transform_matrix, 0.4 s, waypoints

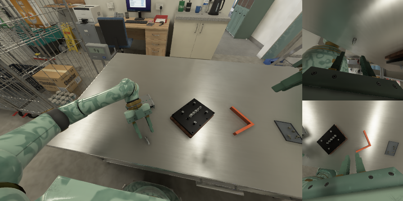R 487 -348 293, 20 8 -98, 35 -94 0, 17. L 362 68 66, -58 -47 -67, 63 -78 0, 48. Base. Head 10 50. Camera 187 13 506, 63 11 -77, 17 -98 0
right matrix: 0.916 0.350 0.197 0.487 0.341 -0.937 0.076 -0.348 0.211 -0.002 -0.977 0.293; gripper: 0.017
left matrix: 0.523 0.627 -0.578 0.362 0.419 -0.779 -0.466 0.068 -0.743 0.001 -0.670 0.066; gripper: 0.048
base: 0.000 0.000 0.000
head: 0.174 0.871

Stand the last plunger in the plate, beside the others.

right matrix: 0.916 0.349 0.197 0.487 0.341 -0.937 0.076 -0.348 0.211 -0.002 -0.977 0.293
left matrix: 0.516 0.637 -0.573 0.362 0.426 -0.771 -0.474 0.073 -0.743 0.000 -0.669 0.030; gripper: 0.031
